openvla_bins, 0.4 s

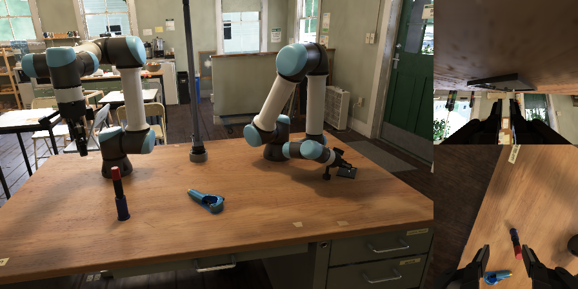R -427 7 933, 4 93 36, -53 -28 80, 54. L 597 97 1366, 78 28 56, -49 -29 82, 12. Camera 659, -4 -93 -37

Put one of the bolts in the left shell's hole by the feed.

128 128 128 128 128 128 161 134 137 136 128 137 134 35
